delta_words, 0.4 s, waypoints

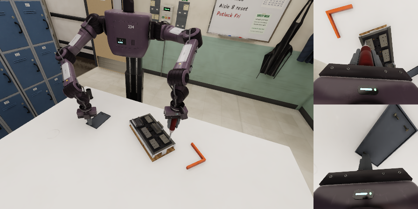R -395 733 693, 0 100 1, 95 0 30, 0. L 134 554 541, 0 100 0, -99 0 -15, 33. Base. Camera 753, 5 61 79, 100 -9 0

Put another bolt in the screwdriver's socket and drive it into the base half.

R left 2 up 1 away 7 tipaway 0 open 1 L away 1 close 10 B500500500
